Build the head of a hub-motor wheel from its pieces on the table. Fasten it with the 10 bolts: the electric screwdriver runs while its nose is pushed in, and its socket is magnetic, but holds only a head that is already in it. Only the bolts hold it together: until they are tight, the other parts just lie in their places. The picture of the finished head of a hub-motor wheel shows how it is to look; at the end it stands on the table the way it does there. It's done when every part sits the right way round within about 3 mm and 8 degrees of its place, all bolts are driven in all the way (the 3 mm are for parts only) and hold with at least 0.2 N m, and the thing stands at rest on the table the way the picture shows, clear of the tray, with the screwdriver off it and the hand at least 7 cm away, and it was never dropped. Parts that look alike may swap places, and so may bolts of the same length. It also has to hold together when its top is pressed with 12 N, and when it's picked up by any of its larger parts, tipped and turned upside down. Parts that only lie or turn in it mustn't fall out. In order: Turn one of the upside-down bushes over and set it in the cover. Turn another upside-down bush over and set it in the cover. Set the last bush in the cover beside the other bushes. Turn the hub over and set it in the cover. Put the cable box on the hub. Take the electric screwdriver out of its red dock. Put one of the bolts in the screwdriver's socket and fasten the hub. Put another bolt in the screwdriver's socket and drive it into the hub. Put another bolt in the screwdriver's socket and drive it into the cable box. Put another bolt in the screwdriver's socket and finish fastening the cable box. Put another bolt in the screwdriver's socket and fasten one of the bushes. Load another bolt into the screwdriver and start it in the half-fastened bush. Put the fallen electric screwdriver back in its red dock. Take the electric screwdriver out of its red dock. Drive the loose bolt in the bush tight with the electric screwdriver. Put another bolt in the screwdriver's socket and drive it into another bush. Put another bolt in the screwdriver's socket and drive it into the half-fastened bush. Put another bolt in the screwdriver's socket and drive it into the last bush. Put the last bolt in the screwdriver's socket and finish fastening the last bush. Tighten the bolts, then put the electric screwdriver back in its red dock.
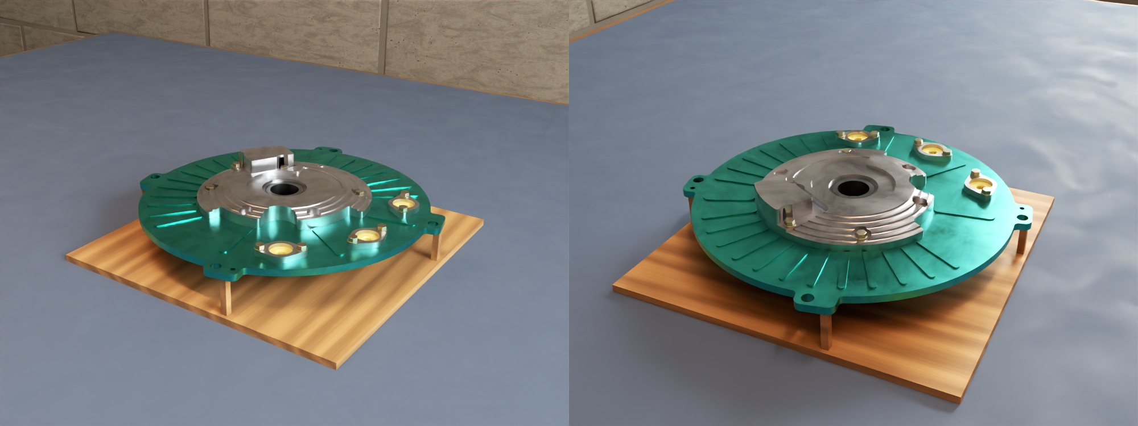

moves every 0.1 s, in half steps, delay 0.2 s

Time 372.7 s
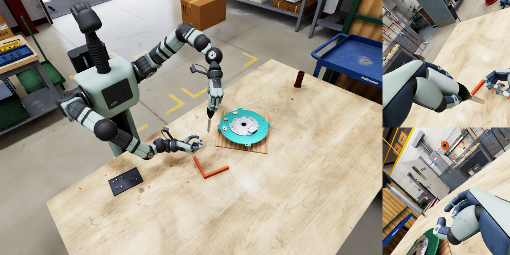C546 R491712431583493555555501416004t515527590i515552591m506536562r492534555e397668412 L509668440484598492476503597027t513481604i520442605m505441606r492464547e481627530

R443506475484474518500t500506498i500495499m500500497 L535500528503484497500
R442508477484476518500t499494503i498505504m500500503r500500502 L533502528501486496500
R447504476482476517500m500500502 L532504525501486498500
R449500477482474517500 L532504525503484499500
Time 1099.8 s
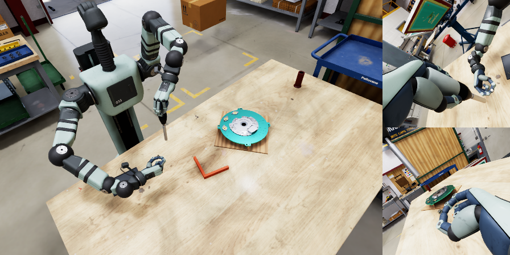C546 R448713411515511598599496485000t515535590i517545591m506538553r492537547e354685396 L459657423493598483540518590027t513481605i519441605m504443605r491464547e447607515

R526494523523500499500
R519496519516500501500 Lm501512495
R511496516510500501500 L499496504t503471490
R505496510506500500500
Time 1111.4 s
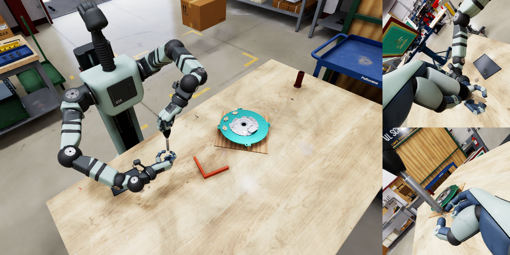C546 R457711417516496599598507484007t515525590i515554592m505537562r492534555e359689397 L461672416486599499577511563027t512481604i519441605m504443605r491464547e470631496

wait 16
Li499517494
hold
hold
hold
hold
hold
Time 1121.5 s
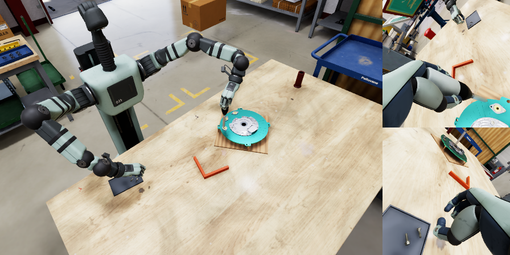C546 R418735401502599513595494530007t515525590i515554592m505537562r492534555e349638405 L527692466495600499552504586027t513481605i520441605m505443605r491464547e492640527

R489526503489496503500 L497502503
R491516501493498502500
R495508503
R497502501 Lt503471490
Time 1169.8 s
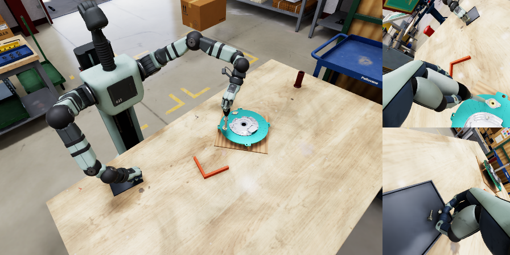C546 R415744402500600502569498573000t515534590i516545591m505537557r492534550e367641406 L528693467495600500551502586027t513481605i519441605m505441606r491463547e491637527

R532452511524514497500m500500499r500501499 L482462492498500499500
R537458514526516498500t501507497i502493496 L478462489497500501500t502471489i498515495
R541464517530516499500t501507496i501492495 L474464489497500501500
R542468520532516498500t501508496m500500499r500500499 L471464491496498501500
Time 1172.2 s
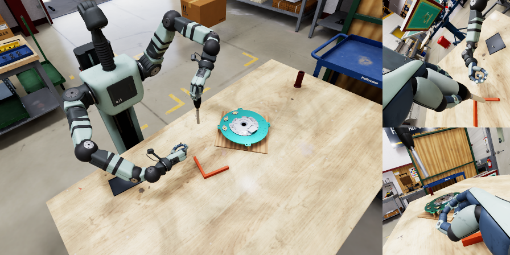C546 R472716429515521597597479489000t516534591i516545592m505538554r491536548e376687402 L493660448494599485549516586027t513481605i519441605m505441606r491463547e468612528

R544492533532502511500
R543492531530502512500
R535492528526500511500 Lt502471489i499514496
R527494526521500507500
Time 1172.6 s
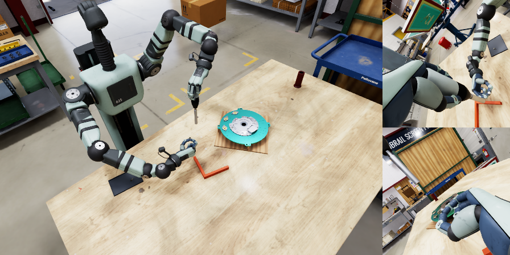C546 R484714437516495599599494484000t516534591i516545592m505538553r491536547e385697410 L491659447493598484549517586027t512481605i519441605m505441606r491463547e466611528

R518496521513500504500
R510496514508500502500
R504496508
hold
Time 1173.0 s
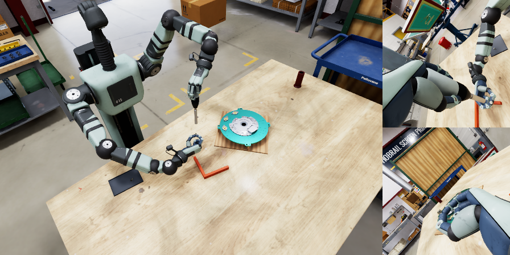C546 R489713441515485598599500484000t516534591i516545592m505538553r491536547e389700414 L491659447493598484549517586027t512481605i520441605m505441606r491463547e467611528

R496498501
hold
hold
hold
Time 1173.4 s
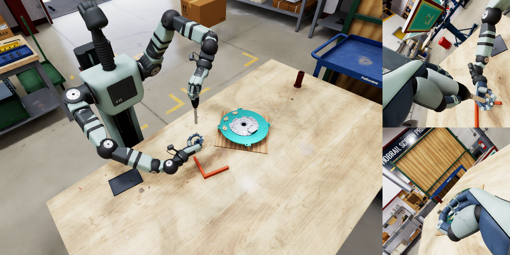C546 R490713441516484597599500484000t516534591i516545592m505538553r491536547e390701415 L491659447493598484549517586027t512481605i520441605m505441606r491463547e467611528

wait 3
Lt503471490
hold
hold
Ri502489492
hold
hold
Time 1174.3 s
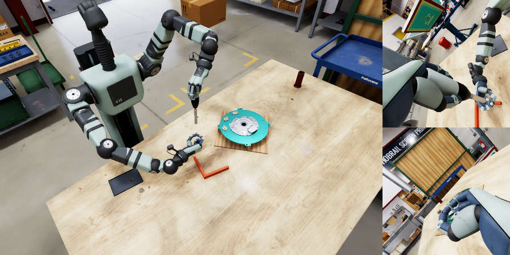C546 R490713441516484597599500484000t516534591i516545592m505538553r491536547e390701415 L491659447493598484549517586027t512481605i520441605m505441606r491463547e467611528

Ri502489492 Lt503471489
hold
hold
hold
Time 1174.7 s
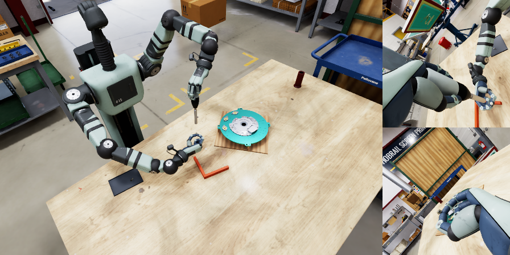C546 R490713441516484597599500484000t516534591i516545592m505538553r491536547e390701415 L491659447493598484549517586027t512481605i520441605m505441606r491463547e467611528

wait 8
Li497515495
hold
L497502501500502500500
L499508502500504500500
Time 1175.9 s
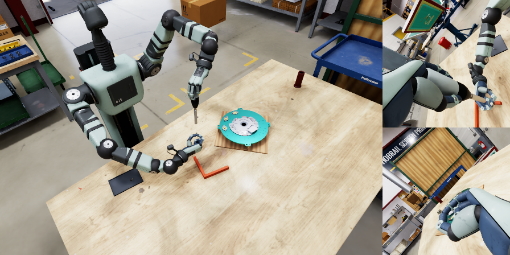C546 R490713441516484597599500484000t516534591i516545592m505538553r491536547e390701415 L491659447493598484549517586027t513481605i520441605m505441606r491463547e467611528

L502514501497508501500i499515496
L503520497497510501500
L505526497497512501500t502471490
L505528497497514503500
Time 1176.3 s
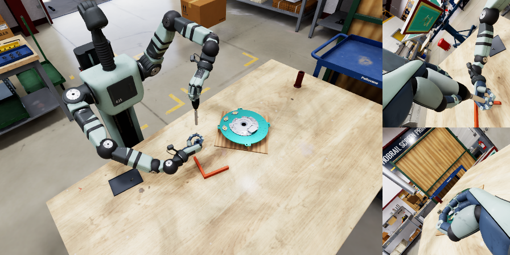C546 R490713441516484597599500484000t516534591i516545592m505538553r491536547e390701415 L492662447492598483552518583027t513481605i519441605m505441606r491463547e470614527

Rt501510494 L505524497497514503500i498515495
L503518499499510502500
L498510499500506500500
L496504499500504500500t502471489
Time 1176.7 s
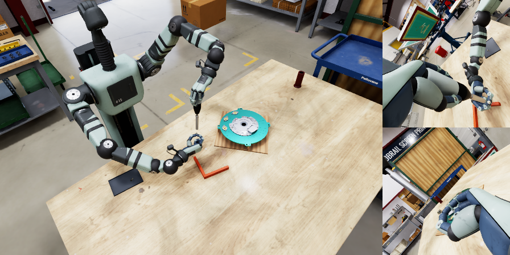C546 R490713441516484597599500484000t516534591i516545592m505538553r491536547e390701415 L493668446488598483559521578027t513481605i519441605m505441606r491463547e475618525

hold
L497498501
Lt501471489
hold
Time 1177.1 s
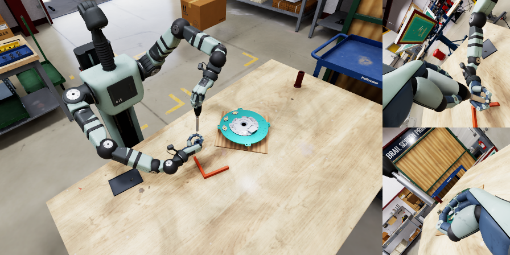C546 R490713441516484597599500484000t516534591i516545592m505538553r491536547e390701415 L494670446487598483561521576027t513481605i519441605m505441606r491463547e477620524

hold
hold
hold
Rt500510494
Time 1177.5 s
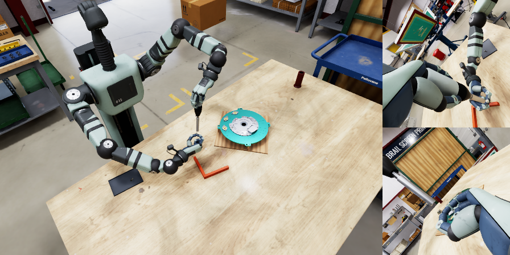C546 R490713441516484597599500484000t516534591i516545592m505538553r491536547e390701415 L494670446487598483561521576027t512481605i519441605m505441606r491463547e477620524

hold
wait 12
Lt503471490
hold
hold
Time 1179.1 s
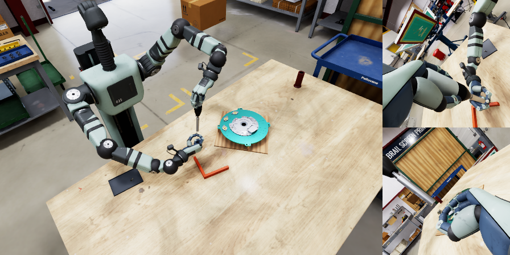C546 R490713441516484597599500484000t515534591i516545592m505538553r491536547e390701415 L494670446487598483561521576027t512481605i519441605m505441606r491463547e477620524

Lt502471489
hold
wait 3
L494502504498502499500
L491506508
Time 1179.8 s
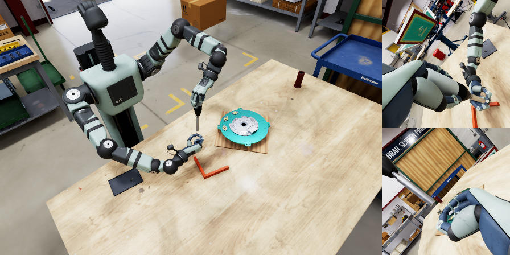C546 R490713441516484597599500484000t515534591i516545592m505538553r491536547e390701415 L494670446487598483561521576027t512481605i519441605m505441606r491463547e477620524

L491510508
L491512508497502501500
L494512504
R497496501 L497508501
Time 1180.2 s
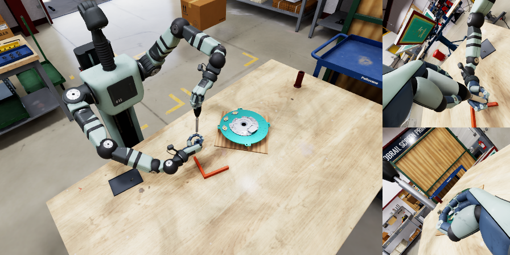C546 R490713441516484597599500484000t515534591i516545592m505538553r491536547e390701415 L493672447487598482562522575027t512481605i519441605m505441606r491463547e476619524

hold
L496498501
R495496503i503489491 L494498498
L495498496
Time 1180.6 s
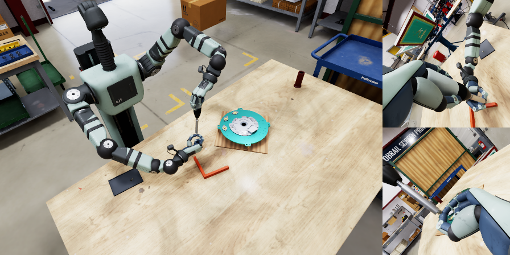C546 R490713441516484597599500484000t515534591i516545592m505538553r491536547e390701415 L493674447486597482563523575027t512481605i519441605m505441606r491463547e477620524

L497498497
L497498497
L495498496503504499500
L494496494505510497500i498514496
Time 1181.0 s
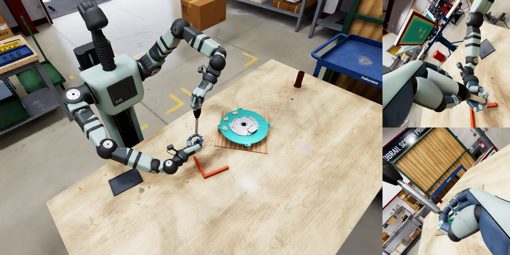C546 R490713441516484597599500484000t515534591i516545591m505538553r491536547e390701415 L493674447487597482563522575027t512481605i519441605m505441606r491463547e477620523

L492498491506514496500
L492498491506514496500
L492496491507514498500
L495496490507514498500
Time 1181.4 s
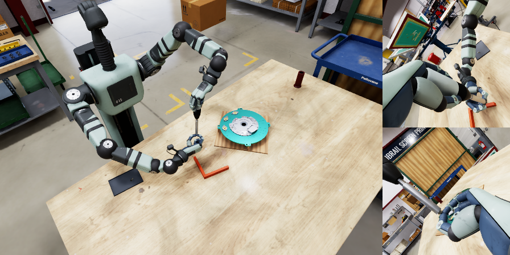C546 R490713441516484597599500484000t515534590i516545591m505538553r491536547e390701415 L492674445488599488570517570027t512481605i519441605m505441606r491463547e479623520

L495496490507514498500
L495494490505514497500
L496494494503508499500
L496494501
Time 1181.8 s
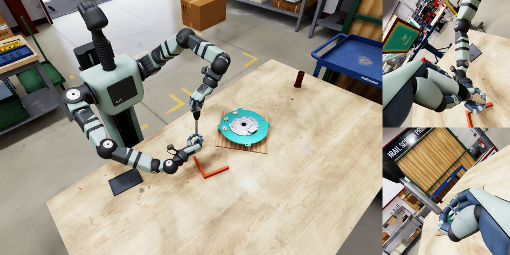C546 R490712441516484597599500484000t515534591i516545591m505538553r491536547e390700415 L492674442489599495577512562027t512481605i519441605m505441606r491463547e483630516

L495494503500502500500
L495494503
hold
hold
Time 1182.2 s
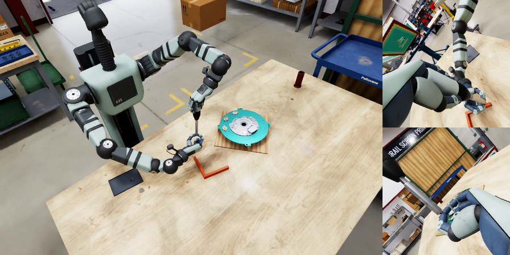C546 R490712441516484597599500484000t515534591i516545591m505538553r491536547e390700415 L492674442489599496578512561027t512481605i519441605m505441606r491463547e484631515

hold
Rt500505497i501494496
Rt500501500i500499500
Rt500499500i500501500
hold
Rt500499500i500502500
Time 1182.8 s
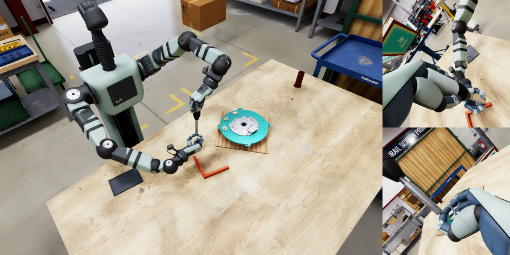C546 R490712441516484597599500484000t515533591i516545592m505538553r491536547e390700415 L492674442488599496578512561027t512481605i519441605m505441606r491463547e484632515

Rt500498500
Rt500494500i499505500
R497498501t500492500i499507500m500499504r500499504
Rm500500505r500498505
Rt500497500m500500505r500498506
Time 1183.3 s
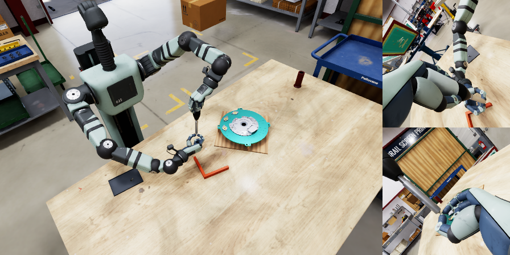C546 R490713441516484597599500484003t515528591i515551592m505537554r491536548e390701415 L492673442488599495578512561027t512481605i519441605m505441606r491463547e484632515

Rm500500505
Rm500500504r500499503
Rm500500503
hold
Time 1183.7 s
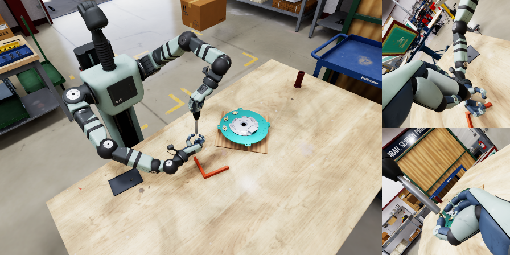C546 R490713441516484597599500484007t515525591i515554592m505537560r491534554e390701415 L492673442488599495578512561027t512481605i519441605m505441606r491463547e484632515

Rm500500501
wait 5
Lt501471490
hold
hold
Li499514496
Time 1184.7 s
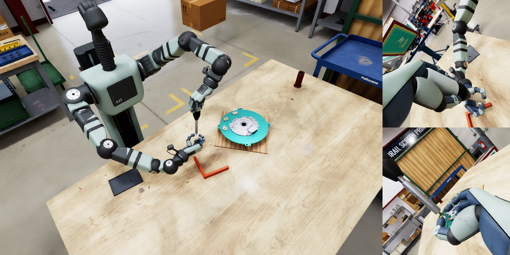C546 R490713441516484597599500484008t515525591i515554592m505537562r491533555e390701415 L492673442488599495578512561027t512481605i519441605m505441606r491463547e484632515

hold
hold
hold
hold
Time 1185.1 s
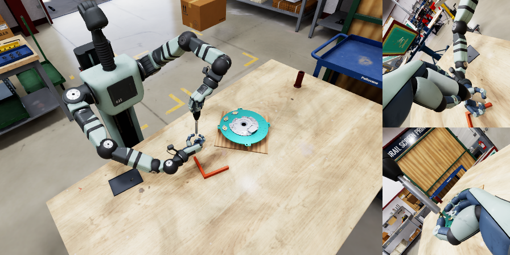C546 R490713441516484597599500484008t515525591i515554592m505537562r491533555e390701415 L492673442488599495578512561027t511481605i519441605m505441606r491463547e484632515

hold
Lt503471490
hold
hold
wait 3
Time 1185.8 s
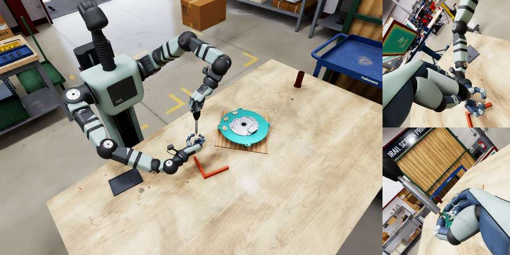C546 R490713441516484597599500484008t515525591i515554592m505537562r491533555e390701415 L492673442488599495578512561027t512481605i519441605m505441606r491463547e484632515

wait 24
Lt504471490
hold
Lt503471489
hold
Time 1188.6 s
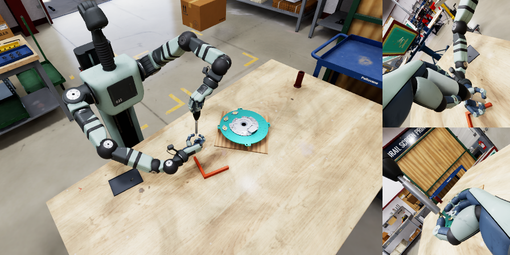C546 R490713441516484597599500484008t515525591i515554592m505537562r491533555e390701415 L492673442488599495578512561027t513481605i519441605m505441606r491463547e484632515

hold
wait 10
Lt501471490
hold
hold
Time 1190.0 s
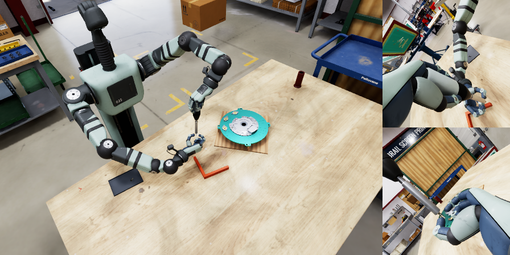C546 R490713441516484597599500484008t515525591i515554592m505537562r491533555e390701415 L492673442488599495578512561027t513481605i519441605m505441606r491463547e484632515

hold
Lt502471489
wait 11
R494498498 L495496503
R494498492 L495492503
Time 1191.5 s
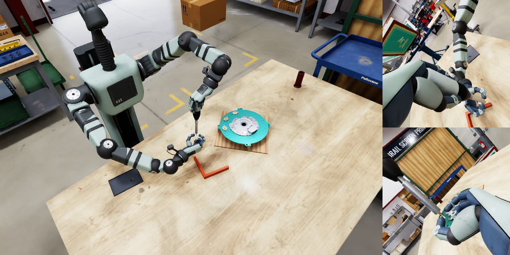C546 R490713441516484597599500484008t515525591i515554592m505537562r491533555e390701415 L492673442488599495578512561027t512481605i519441605m505441606r491463547e484632515

R492500485499500502500 L499490504500498500500
R488502479498500508500 L502488507500496500500
R483502474496498513500i500499500 L506486513500494500500
R478500470494498517500t500503499i501497499 L510486520501492498500
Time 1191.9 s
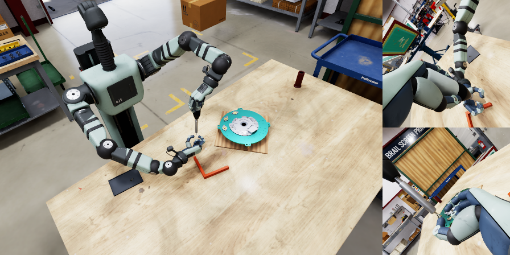C546 R489713439516485598599501484008t515525591i515554592m505537562r491533555e390701415 L492672443488599495578512562027t512481605i519441605m505441606r491463547e484632516

R473500472491498522500t500507497i501493497m500500498r500501498 L515488526501490498500
R471502480489498528500t501510495i502491495m500500497r500500497 L518492529503488499500
R469502486488498532500t501508497i501493497 L521498532502484501500
R468502488487500534500t499496503i499504503m500500502r500500502 L523502533502484501500
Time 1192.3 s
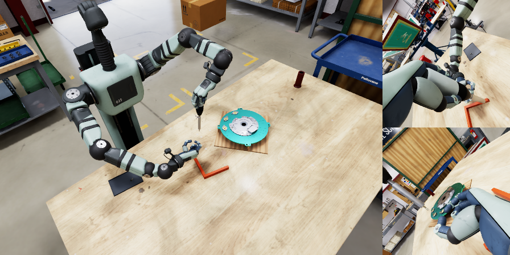C546 R485714432516493598598516485001t515529589i516549590m505537561r491534554e386694409 L496670447489599495573511567027t512481605i519441605m505441606r491463547e484629519

R470502488487500534500t499493503 L522502535503484499500
R470502488489502534500t499494503m500500502 L521500532501484498500
R468500488487502534500m500500501 L521500532501484498500
R468500489487502534500 L523500533503484499500
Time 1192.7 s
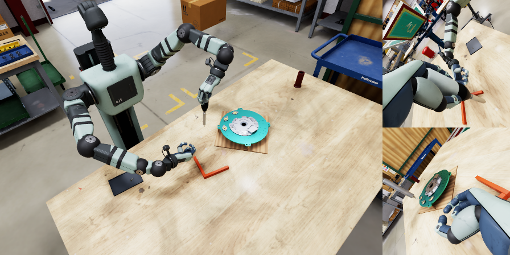C546 R479716429516506598591539483002t515529590i515550591m505537562r491534555e380681403 L502671454490599496564510576027t512481605i519441605m505441606r491463547e483626524

R470500490488504532500 L525502533503484499500
R471502493488506532500 L523504533503484499500
R469502492488506532500 L521504532503484499500
R468500489488506532500 L521502532503484499500
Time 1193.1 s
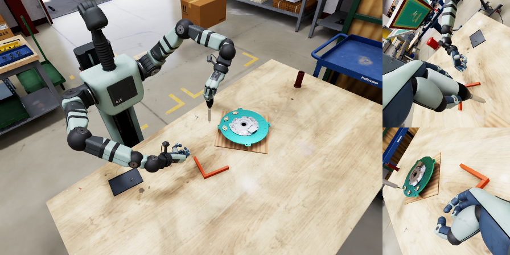C546 R472717427516519597578558475004t514527591i515551592m505537562r491534555e377668402 L508672461491599495555509583027t512481605i519441605m505441606r491463547e481623529

R468500489488508532500 L523502533503484499500
R468502489488510532500 L524502531501484498500
R470502490488510532500 L526504531501484498500
R471500493488510532500 L527506534503484499500
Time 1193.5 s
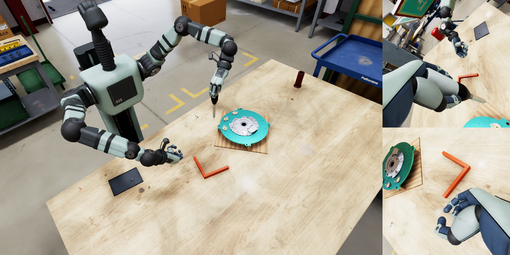C546 R466718424516532593560572465004t514527591i515551592m505537562r491534555e376656403 L514674468492600496544507590027t512481605i519441605m505441606r491463547e479621532

R469500492486512531500e509468518 L526508536502484501500
R469502492486512529500 L523508533500484500500
R468502489486514529500 L521506532501484498500t503471490
R468502489486516529500 L520506530503486499500
